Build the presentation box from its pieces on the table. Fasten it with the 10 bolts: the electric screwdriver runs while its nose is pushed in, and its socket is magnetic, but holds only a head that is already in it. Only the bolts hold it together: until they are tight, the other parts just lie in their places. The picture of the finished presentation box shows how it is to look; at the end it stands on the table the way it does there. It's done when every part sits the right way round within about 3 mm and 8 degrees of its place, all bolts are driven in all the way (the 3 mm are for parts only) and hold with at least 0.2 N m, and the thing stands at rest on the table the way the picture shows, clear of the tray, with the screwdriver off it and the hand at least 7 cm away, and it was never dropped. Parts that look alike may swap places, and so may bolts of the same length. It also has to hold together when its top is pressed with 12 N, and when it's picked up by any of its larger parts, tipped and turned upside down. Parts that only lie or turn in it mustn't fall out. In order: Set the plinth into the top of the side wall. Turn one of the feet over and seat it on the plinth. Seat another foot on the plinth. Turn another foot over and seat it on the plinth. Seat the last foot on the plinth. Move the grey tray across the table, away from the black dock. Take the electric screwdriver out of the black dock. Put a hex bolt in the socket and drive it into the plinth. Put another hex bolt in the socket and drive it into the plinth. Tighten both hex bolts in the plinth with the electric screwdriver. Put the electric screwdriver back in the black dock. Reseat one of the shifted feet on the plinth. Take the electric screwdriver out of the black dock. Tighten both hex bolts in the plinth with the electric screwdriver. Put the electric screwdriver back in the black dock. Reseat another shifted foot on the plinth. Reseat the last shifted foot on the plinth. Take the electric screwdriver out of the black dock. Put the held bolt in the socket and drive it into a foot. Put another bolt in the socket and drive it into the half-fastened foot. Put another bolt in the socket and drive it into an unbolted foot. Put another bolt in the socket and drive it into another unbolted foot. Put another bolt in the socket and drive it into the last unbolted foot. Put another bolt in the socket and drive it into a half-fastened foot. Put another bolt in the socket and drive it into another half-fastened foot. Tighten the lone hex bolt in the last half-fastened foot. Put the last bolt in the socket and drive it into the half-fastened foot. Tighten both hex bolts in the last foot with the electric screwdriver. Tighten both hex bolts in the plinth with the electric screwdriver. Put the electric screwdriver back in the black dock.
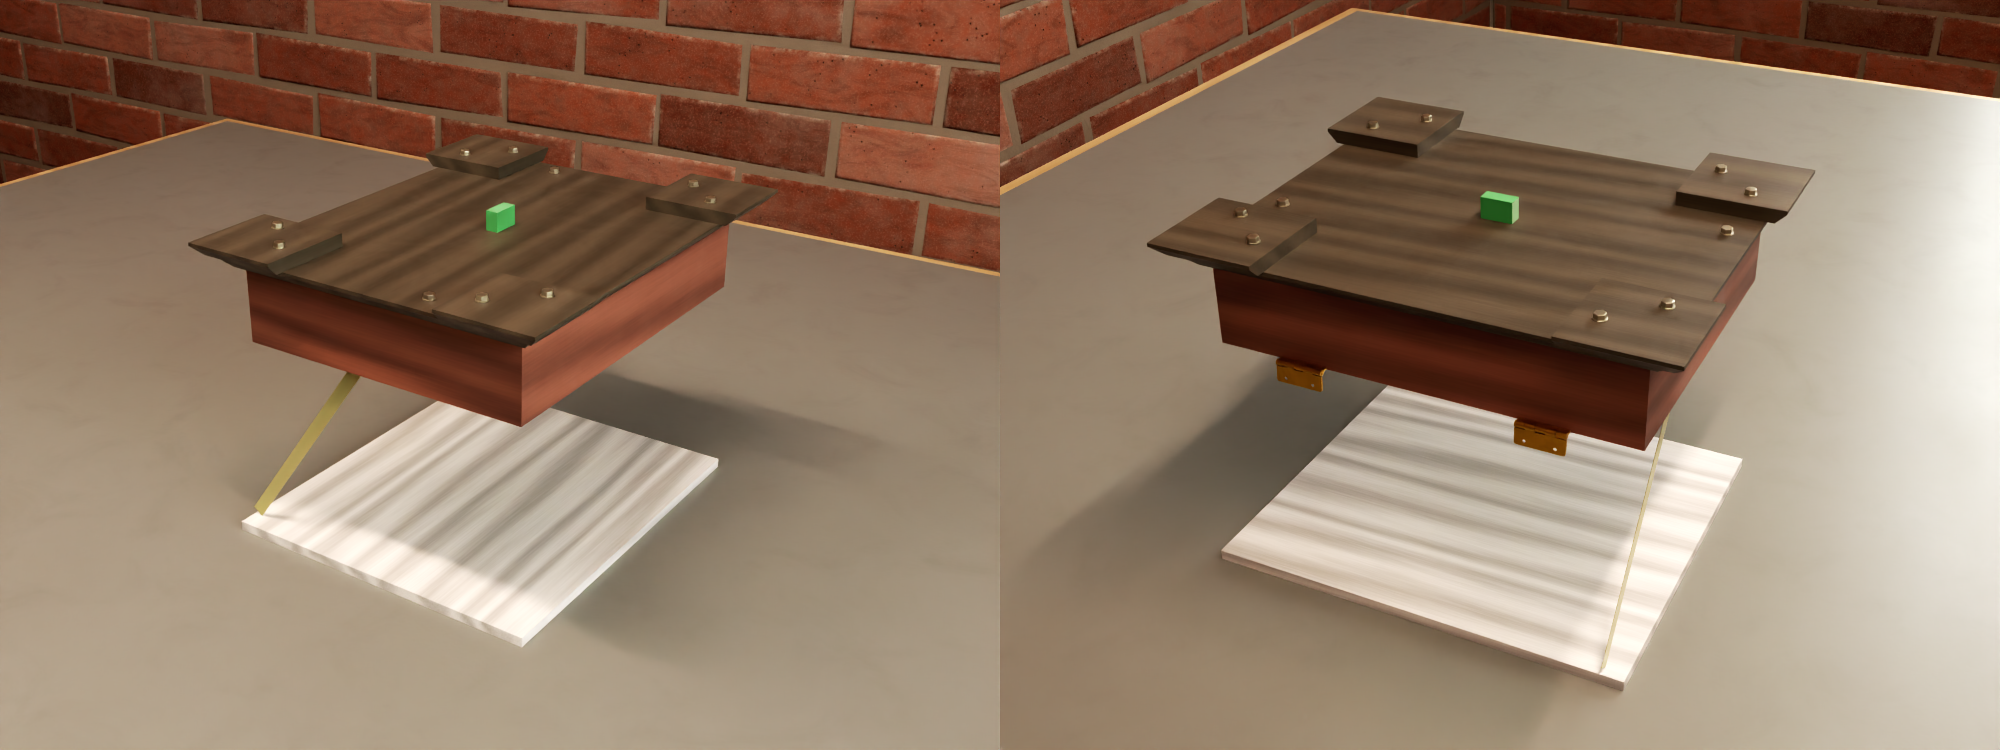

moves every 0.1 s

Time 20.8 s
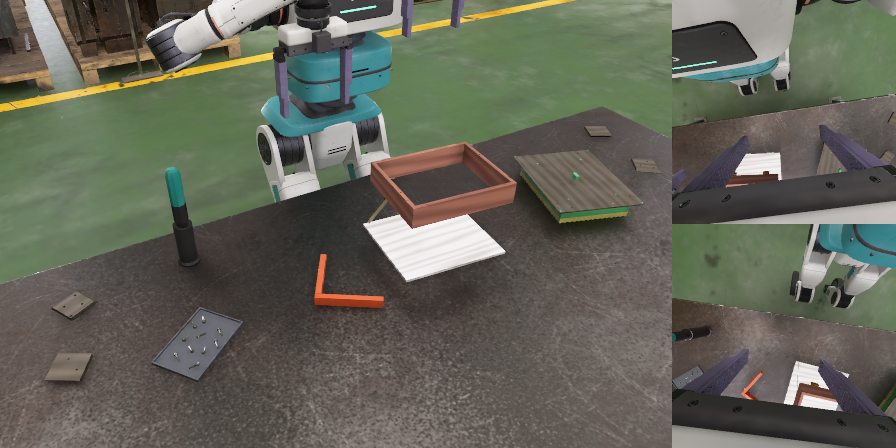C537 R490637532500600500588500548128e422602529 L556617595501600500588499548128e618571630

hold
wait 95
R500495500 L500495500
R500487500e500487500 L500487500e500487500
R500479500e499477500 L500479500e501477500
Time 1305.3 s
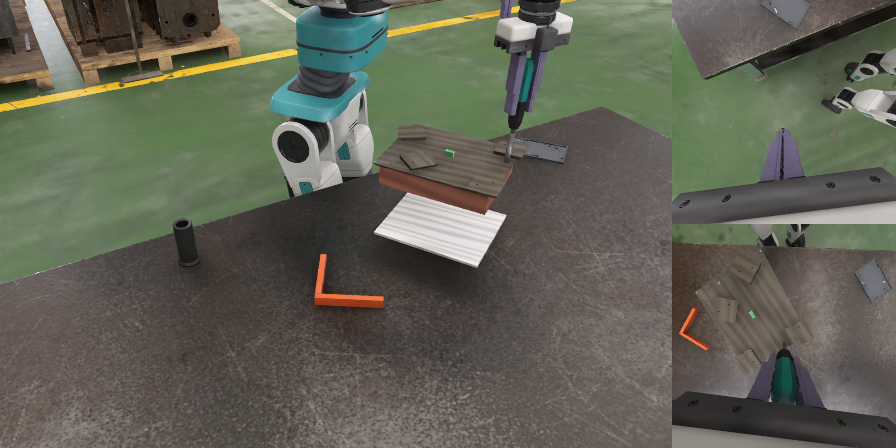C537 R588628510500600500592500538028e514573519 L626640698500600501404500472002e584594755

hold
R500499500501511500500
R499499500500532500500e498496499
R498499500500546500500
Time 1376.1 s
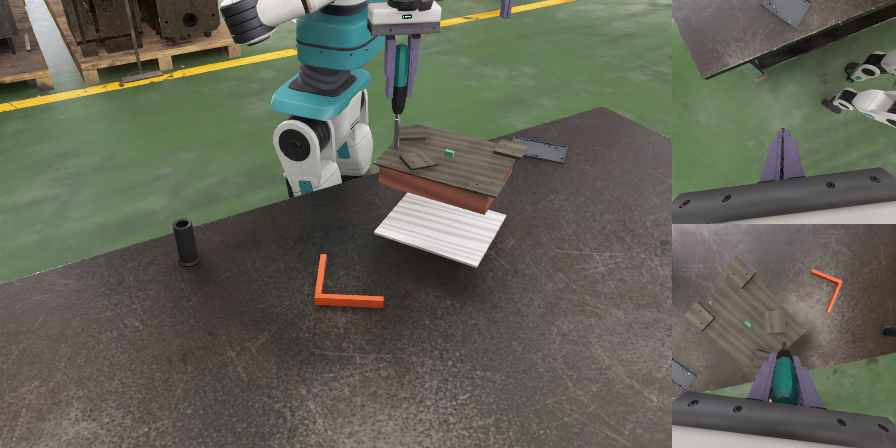C537 R531626525500600500403500477028e462584514 L626640698500600501404500472002e584593756

R500499500500452500500
R500499500500452500500
R500499500500452500500
R500499500500452500500
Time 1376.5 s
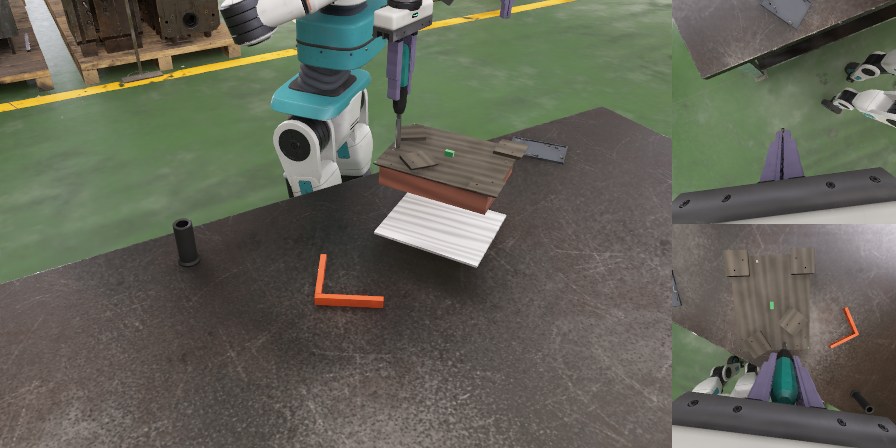C537 R531626524500600499443500417028e462584514 L626640698500600501404500472002e584593756

R500499500500452500500
R500499500500453500500
R500499500500453500500
R500498499500452500500
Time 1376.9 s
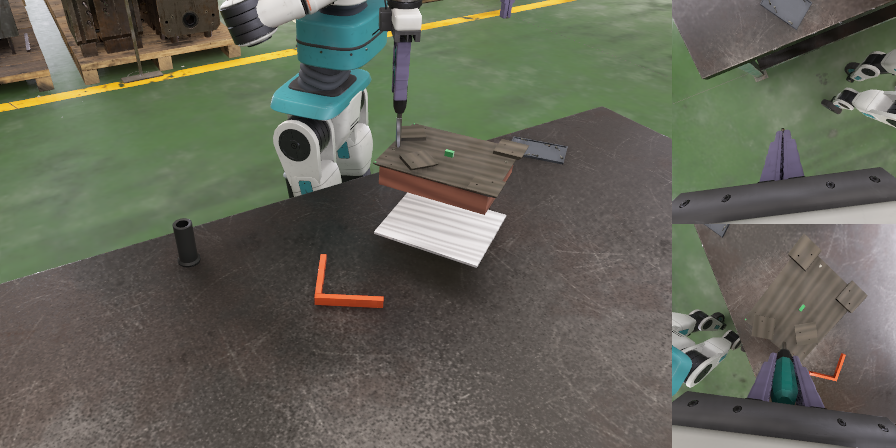C537 R532626524500600500513500401028e462584514 L626640698500600501404500472002e584593756

R500498499499452500500
R500499500499452500500
R500500500500452501500
R501500500500453501500
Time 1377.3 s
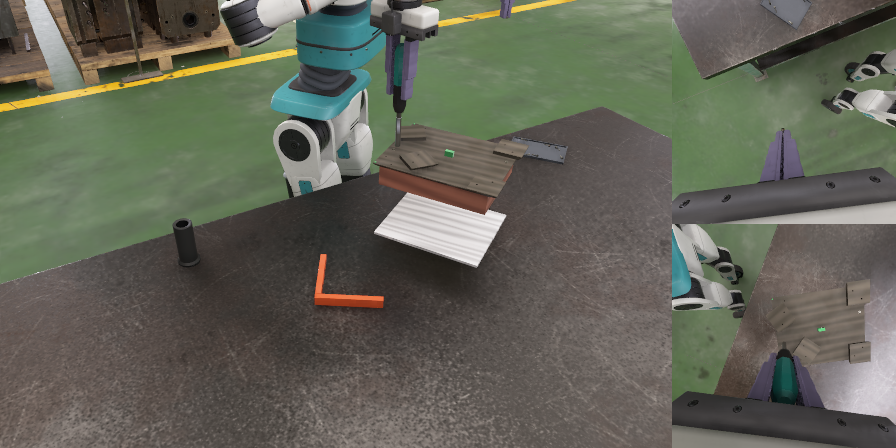C537 R532626524500600499576499435028e462584514 L626640698500600501404500472002e584593756

R501500500500453500500
R500499500500452500500e497497501
R499499500500452500500
R499499500500452500500
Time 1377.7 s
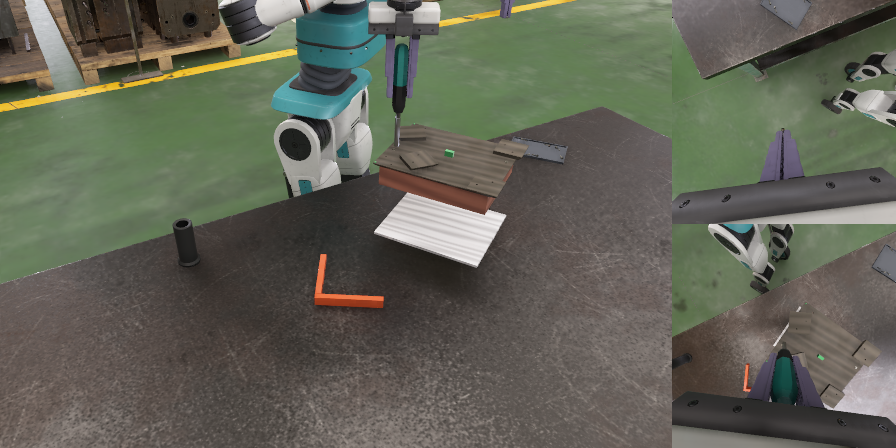C537 R532626524501600500600499503028e461583514 L626640698500600501404500472002e584592756

R500499500500452501500
R500499500500452501500
R500500500500452500500
R500499500500453500500
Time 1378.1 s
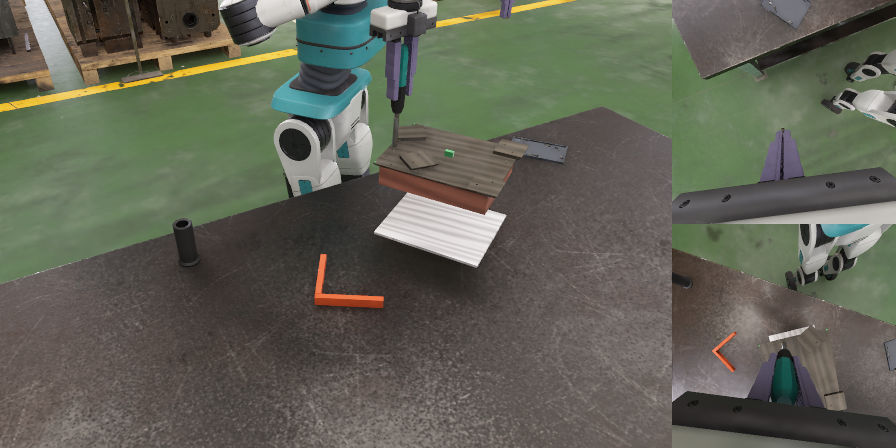C537 R532626524500600500572500569028e461584514 L626640698500600501404500472002e584592756

R500499500500453500500
R501499500500456500500
R501499499499465500500
R500500499499477500500
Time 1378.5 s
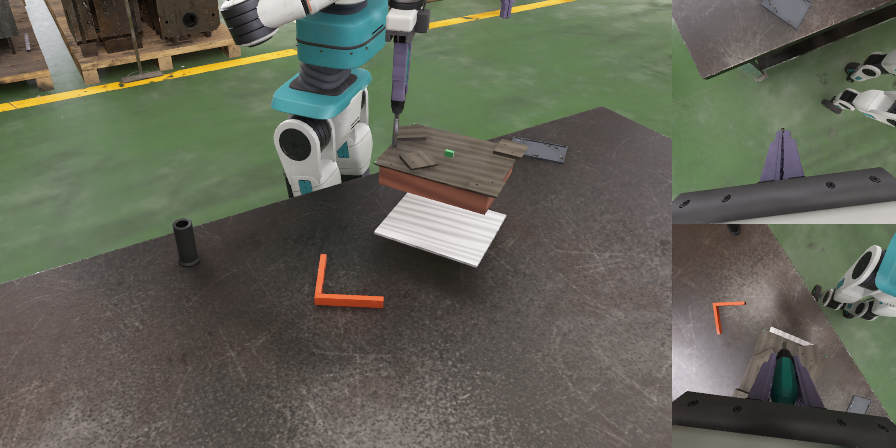C537 R532626524500600500521500598028e462584514 L626640698500600501404500472002e584592756

R499500500500489500500
hold
hold
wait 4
R500497500 L500498500
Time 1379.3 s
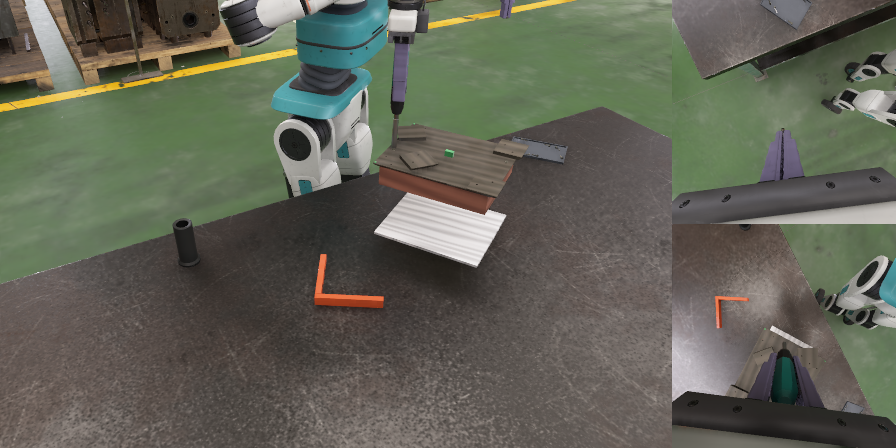C537 R532626524500600500516500599028e462584514 L626640698500600501404500472002e584592756

hold
hold
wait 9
R500500500
hold
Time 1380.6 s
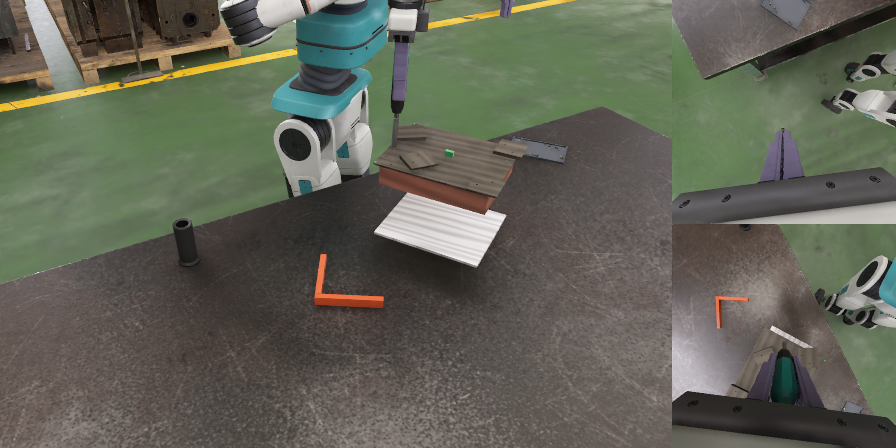C537 R532626524500600500516500599028e462584514 L626640698500600501404500472002e584592756

hold
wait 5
R500500500
R501503500
R501504500500503500500
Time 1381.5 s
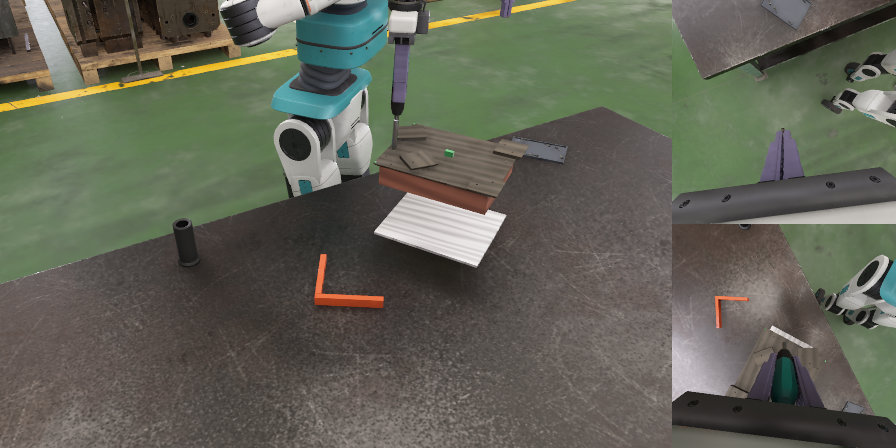C537 R532627524500600500517500599028e462584514 L626640698500600501404500472002e584592756

R501503500500513500500
R500502500500522500500
R500502500500525500500
R499502500500525500500
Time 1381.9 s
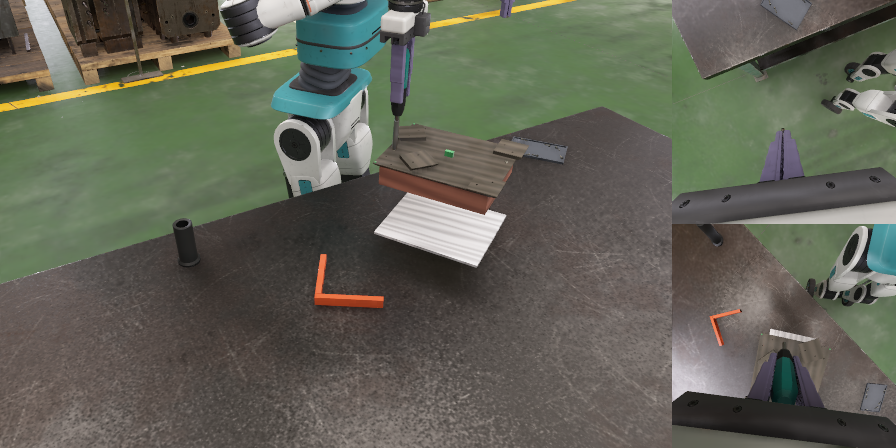C537 R532627524500600499547501588028e462584514 L626640698500600501404500472002e584592756

R499502500501525500500
R498502500501525500500
R498501500501525500500
R499501499501525501500
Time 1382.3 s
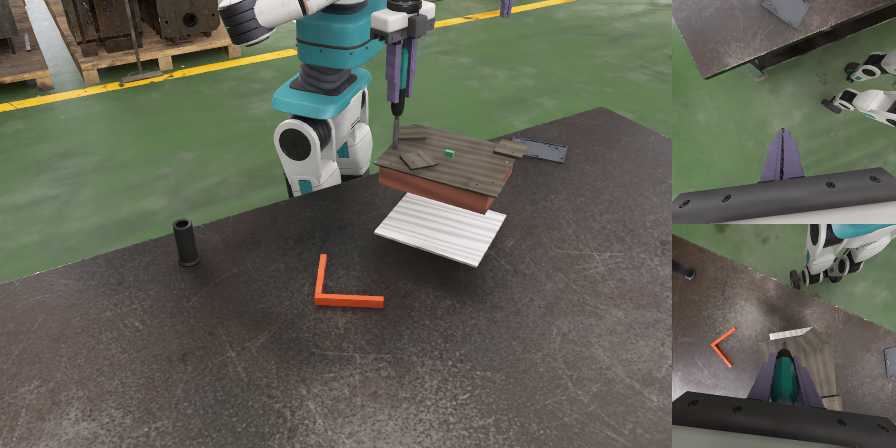C537 R532627523501600499576500565028e461584514 L626640698500600501404500472002e584592756

R499502499501526501500
R499502499500526501500
R499501500500525500500
R499501500500523500500
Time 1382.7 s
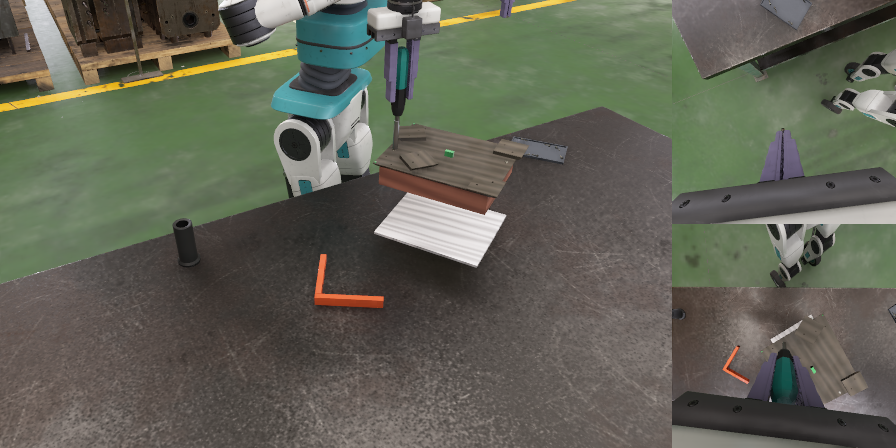C537 R532627523500600499595500531028e461584514 L626640698500600501404500472002e584592756

R499502500501519501500
R499502500501513501500
hold
R499502501500502500500
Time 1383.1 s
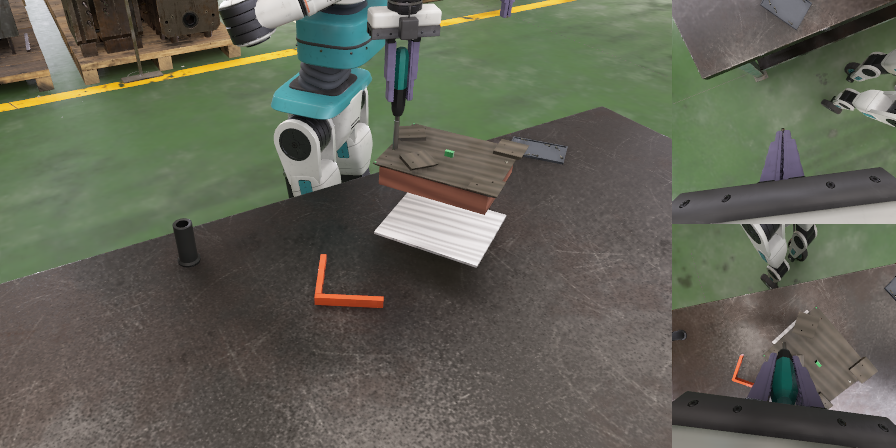C537 R532627523500600499599500516028e461584514 L626640698500600501404500472002e584592756

hold
hold
hold
R499501500
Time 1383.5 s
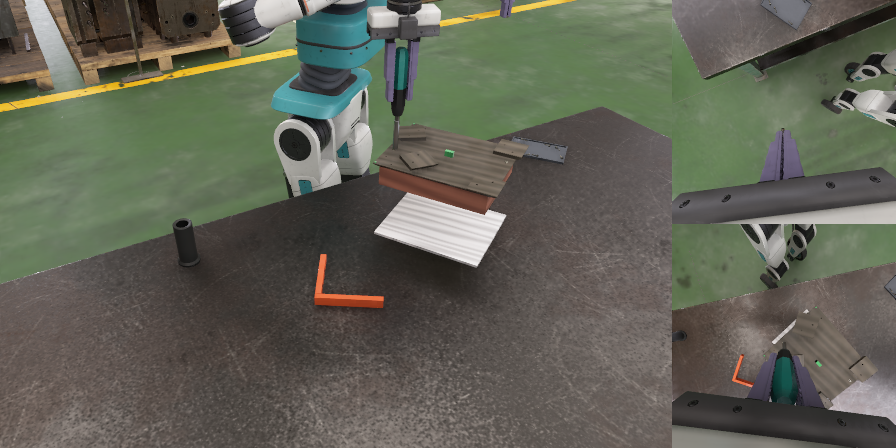C537 R532627523500600499599500515028e461584514 L626640698500600501404500472002e584592756

R499500500
R499498501
R500497501
hold
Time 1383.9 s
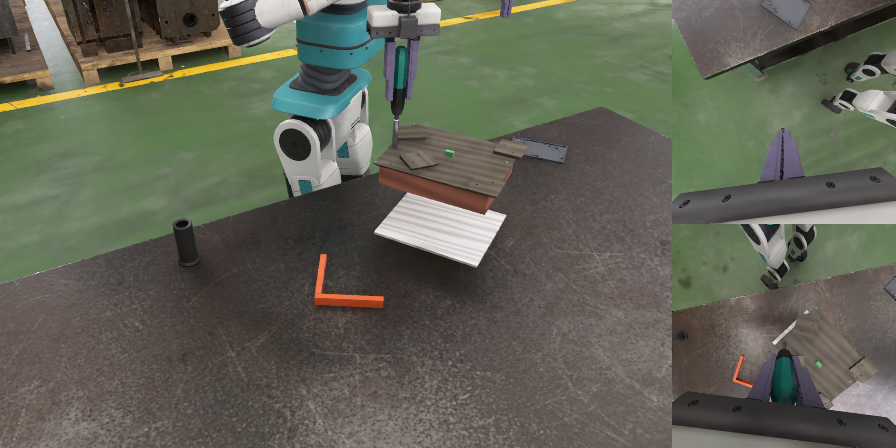C537 R532627523500600500599500515028e461584514 L626640698500600501404500472002e584592756

R500499500
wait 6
R500500500
R500502500500497500500
R500502500500488500500
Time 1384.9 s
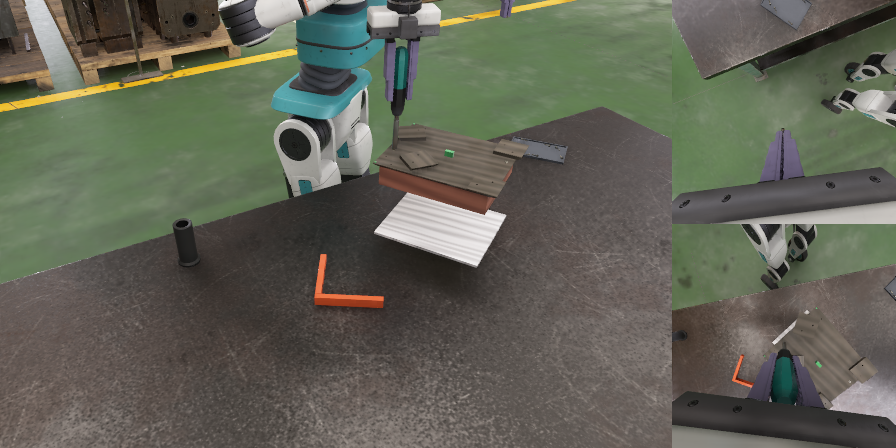C537 R532627523500600500598500517028e461584514 L626640698500600501404500472002e584592756

R501502500500479500500
R501502500500476500500
R500502500500475500500
R500502500500475500500
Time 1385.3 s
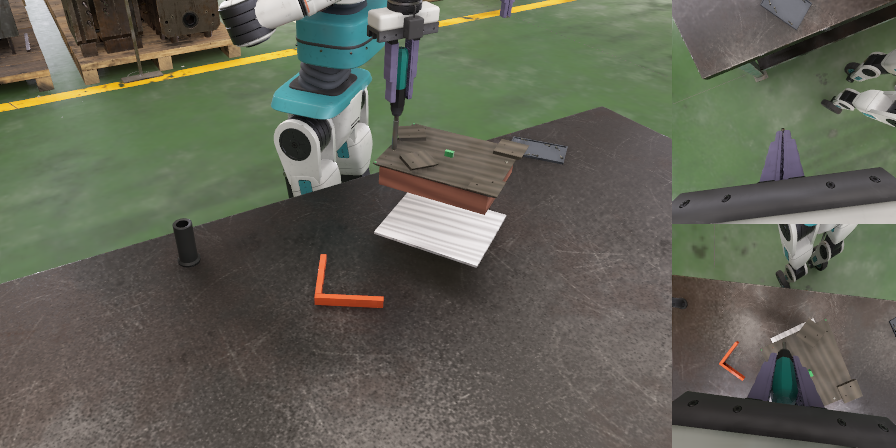C537 R532627523500600500587500549028e461584514 L626640698500600501404500472002e584592756

R500501500500475500500
R500501500500475500500
R501502500500475500500
R501502501500475500500
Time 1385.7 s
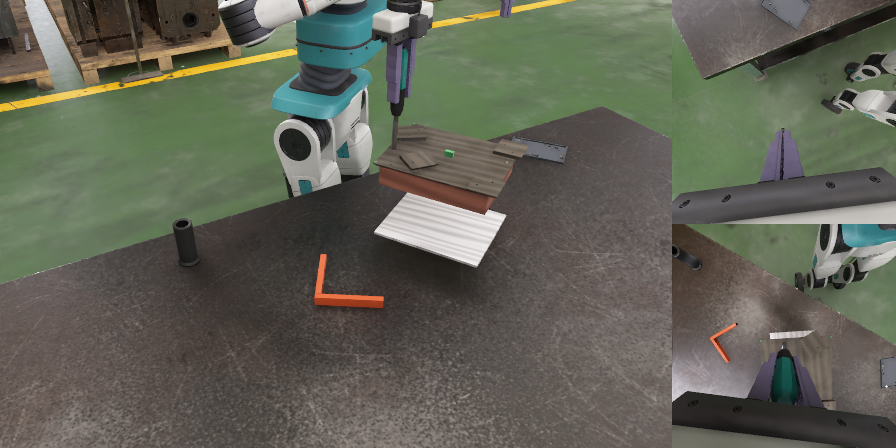C537 R532627523500600500562500578028e461584514 L626640698500600501404500472002e584592756

R501501501500474500500
R501501502500474500500
R501501502500476500500
R500499502500481500500
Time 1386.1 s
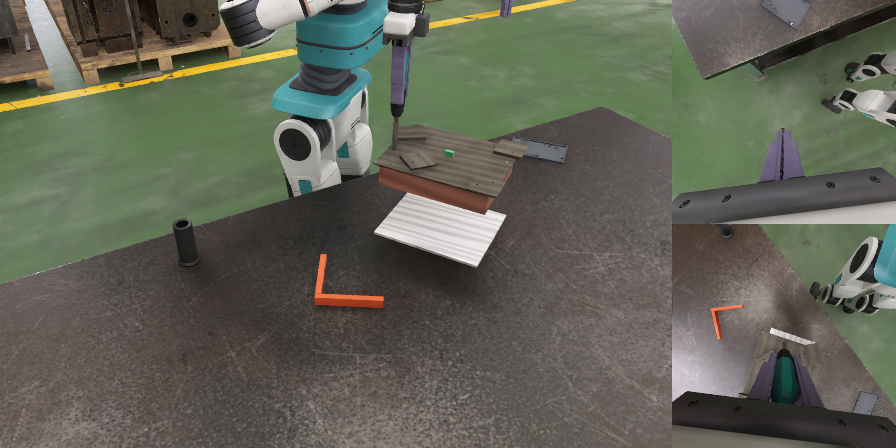C537 R532628524500600499528501596028e461585514 L626640698500600501404500472002e584592756

R500500501500486500500
R500500500501493500500
hold
hold
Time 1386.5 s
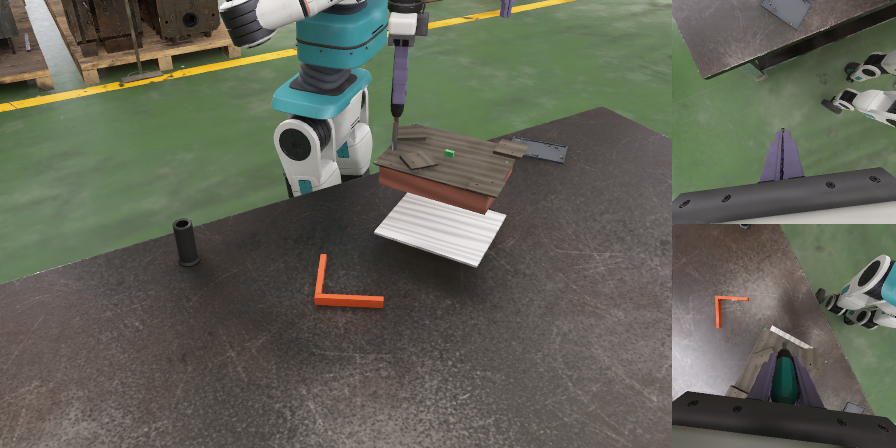C537 R532628524500600500516500599028e461585514 L626640698500600501404500472002e584592756

R500500501500500500500
hold
R500500500500508500500
R500500499501529500500
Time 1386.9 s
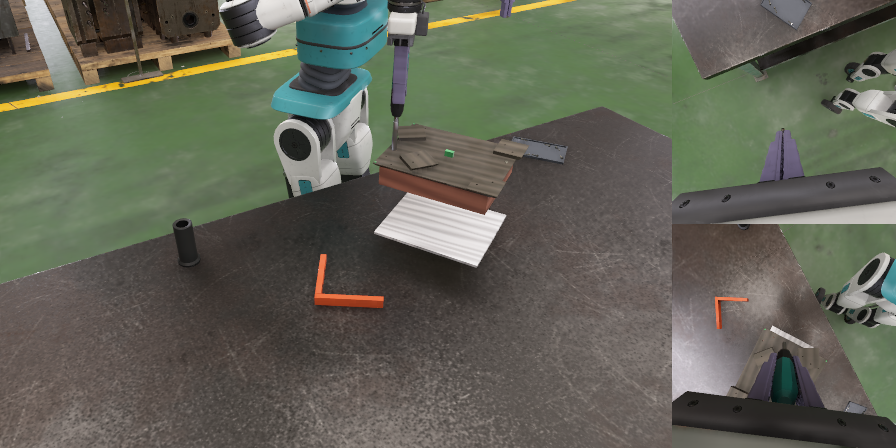C537 R532628524500600499521501598028e461585514 L626640698500600501404500472002e584592756

R500500499501546500500
R499500499500552500500
R499500499500553500500
R498500499501553500500
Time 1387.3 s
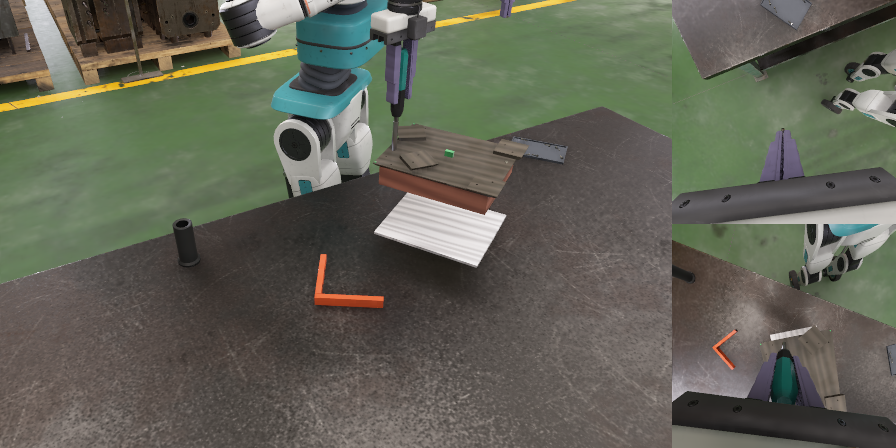C537 R532628523500600499582501557028e461585514 L626640698500600501404500472002e584592756

R499500499501545500500
R499500500501524500500
R500500501500507500500
hold
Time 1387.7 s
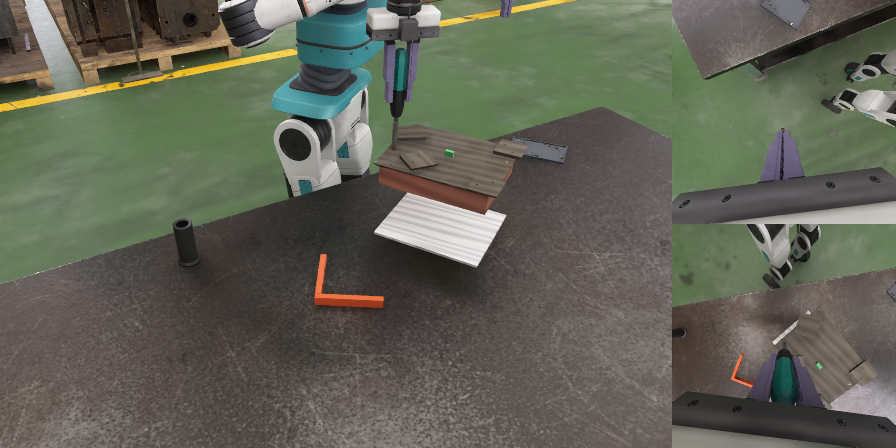C537 R531628523500600499598501519028e461585514 L626640698500600501404500472002e584592756

hold
R500500500
hold
hold
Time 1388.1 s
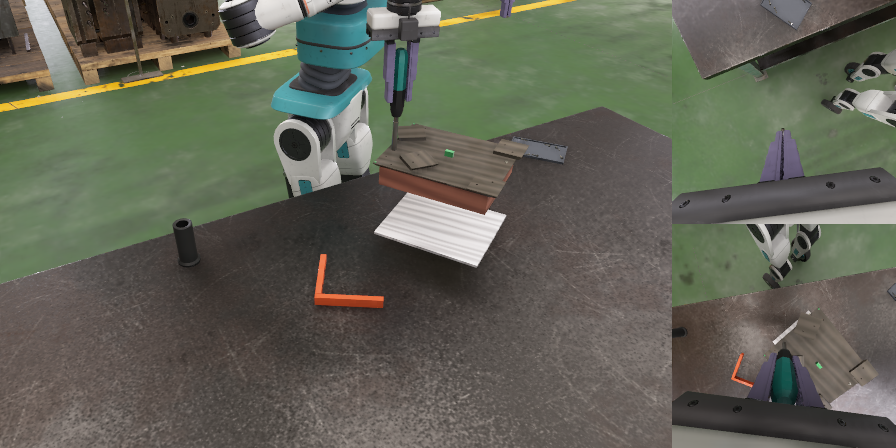C537 R531628523500600499598501519028e461585514 L626640698500600501404500472002e584592756

hold
hold
hold
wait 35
R500500500501503500500
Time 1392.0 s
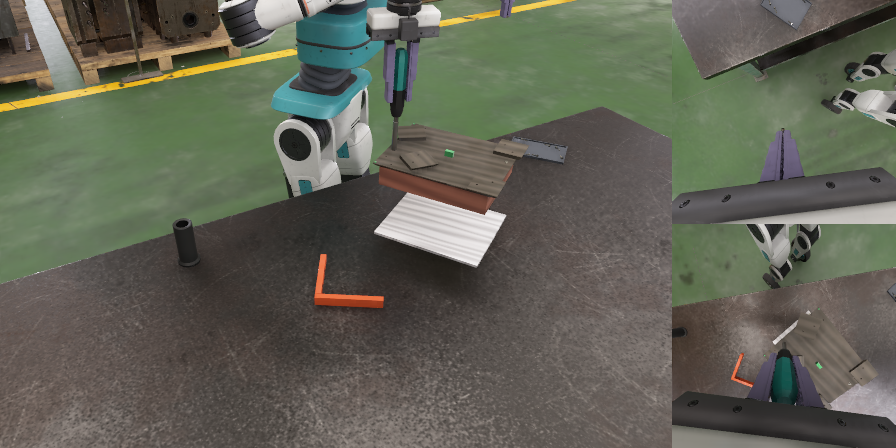C537 R531628523500600499598501519028e461585514 L626640698500600501404500472002e584592756

R499499500501520500500
R499499500500539500500
R499499501500546500500
R499499501500547499500
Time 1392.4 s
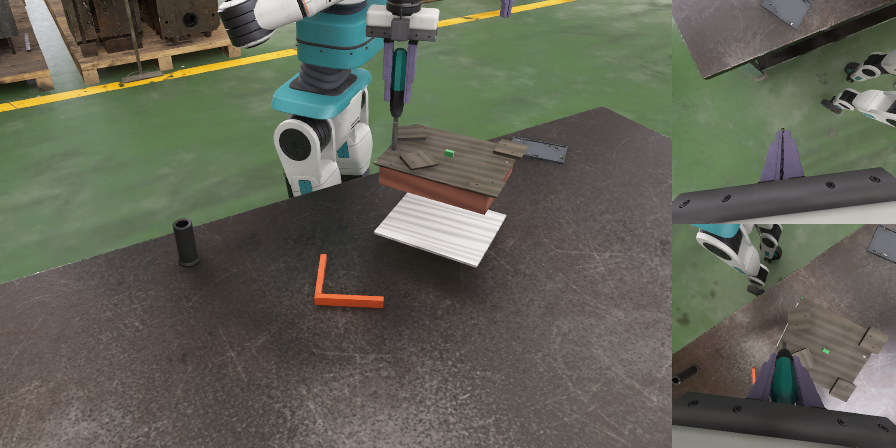C537 R531628522499600500596501471028e461585514 L626640698500600501404500472002e584592756

R499500501500548499500
R500500501501548499500
R500500501501548499500
R501500502500544499500
